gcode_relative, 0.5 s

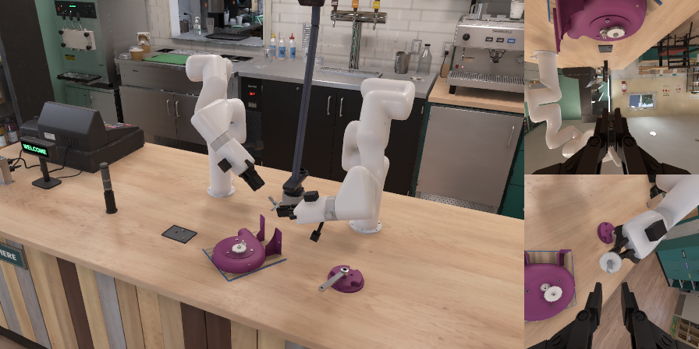R 464 39 321, 0 71 -71, 50 61 61, 26. L 457 143 236, 1 -95 -30, 100 0 4, 7. Camera 1584 590 962, -81 -38 -44, -43 90 0

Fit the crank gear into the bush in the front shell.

T1 G91 G1 X0.0 Y-0.1 Z0.0
T2 G91 G1 X3.1 Y-8.7 Z2.5 A-1.1 B1.5 C0.3 S0.2
